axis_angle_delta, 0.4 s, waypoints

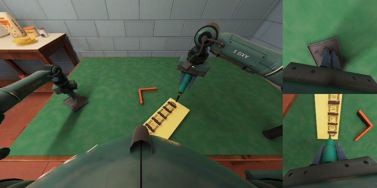R 455 -212 202, 0 0 -100, 50 87 0, 35. L 525 458 18, 0 -1 -100, 44 -90 0, 8. Base. Head 0 48. Camera 108 0 509, 67 0 -74, 0 -100 0

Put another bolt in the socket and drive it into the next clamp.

right position: 0.0 0.0 0.1; gripper: 0.1
left position: 0.0 0.0 -0.3; gripper: 0.5
base: 0.0 0.0 0.0
head: -0.1 0.0
